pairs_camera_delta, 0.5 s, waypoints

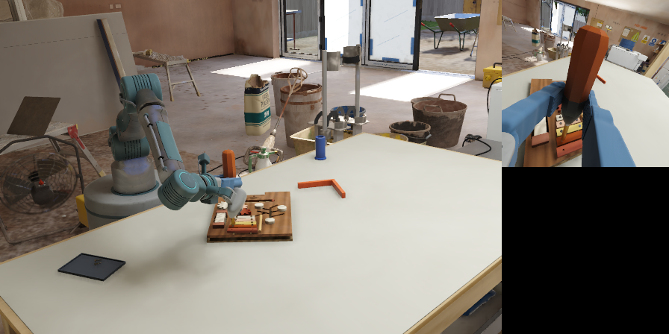R -42 44 1502, 53 -4 85, 84 13 -52, 33. Base. Camera 713, -5 -94 -34

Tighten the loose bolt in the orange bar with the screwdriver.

position x=+4 y=-14 z=-5 rotation rx=+0.4 ry=+0.8 rz=+0.7 grip=-14
